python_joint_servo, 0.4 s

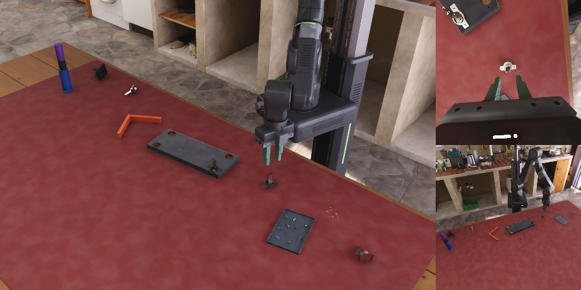R joints -49 36 101 0 43 -43, 384 278 112, 0 0 -100, -100 -3 0, 33. Torso joints 438. Base. Camera 1085 1167 971, -40 -70 -59, -87 50 0
arm.servo_j([-0.862, 0.632, 1.765, 0.003, 0.743, -0.743])
arm.gripper.move(0.033)
torso.move(0.438)
base.move(0.000, 0.000, 0.000)

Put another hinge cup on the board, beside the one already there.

arm.servo_j([-0.862, 0.650, 1.768, 0.002, 0.724, -0.751])
arm.gripper.move(0.028)
